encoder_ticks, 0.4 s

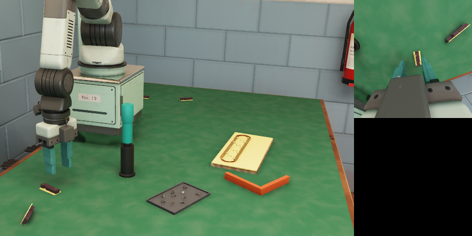R joints 82 47 -2 119 6 15 -69, 47 -436 74, 0 1 -100, -34 -94 -1, 44. Camera 577 -1385 552, -21 93 -31, 97 24 4
2976,2584,2023,3397,2121,2217,1258,44

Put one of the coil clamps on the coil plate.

3025,2629,2034,3381,2109,2186,1232,44
